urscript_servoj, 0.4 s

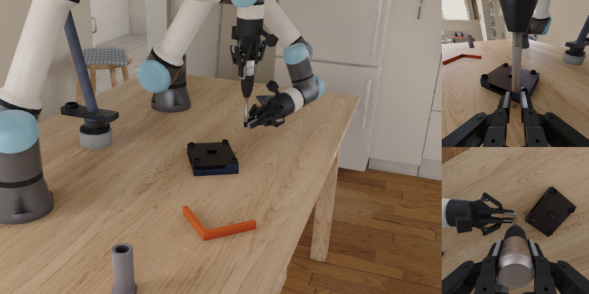R joints 44 24 74 97 90 67, 445 131 258, 0 0 -100, -40 -92 1, 37. L joints -8 30 108 69 40 17, 460 152 89, -50 -83 -23, -86 51 1, 15. Camera 890 -1310 658, -31 86 -39, 94 35 2
servoj([0.7595, 0.4166, 1.2903, 1.6979, 1.5682, 1.1720]) # right
rq_move(144) # right
servoj([-0.1345, 0.5275, 1.8902, 1.2122, 0.6998, 0.2948]) # left
rq_move(211) # left

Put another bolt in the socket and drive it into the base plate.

servoj([0.7581, 0.4078, 1.2927, 1.6918, 1.5683, 1.1707]) # right
rq_move(173) # right
servoj([-0.1414, 0.5273, 1.8862, 1.2066, 0.7045, 0.2837]) # left
rq_move(213) # left
